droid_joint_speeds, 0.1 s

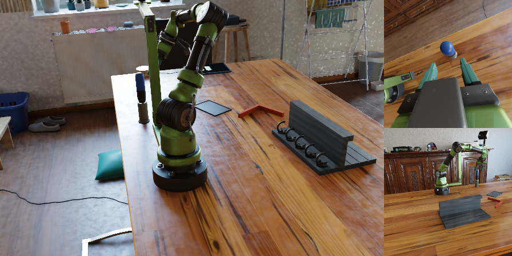R joints -34 37 64 89 -26 83 -99, -12 440 975, -51 3 -86, 19 98 -8, 58. Camera -171 -1057 1447, 18 88 -44, 97 -22 -4

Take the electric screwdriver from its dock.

[-0.21, 0.23, 0.05, 0.08, -0.01, -0.32, -0.14, 0.38]
